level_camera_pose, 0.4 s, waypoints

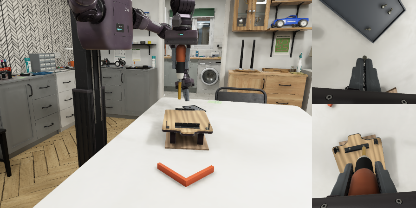R 89 65 819, 0 100 -1, -98 0 21, 34. L 194 314 1353, 14 92 -36, 82 -31 -48, 2. Base. Camera 395, 0 25 97, 100 -1 0
R522516455500600499402500521034 L548578588514592464582469452002 B500500500

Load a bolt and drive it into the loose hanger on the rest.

R522516455500600499402500521000 L546576578520584449551447432000
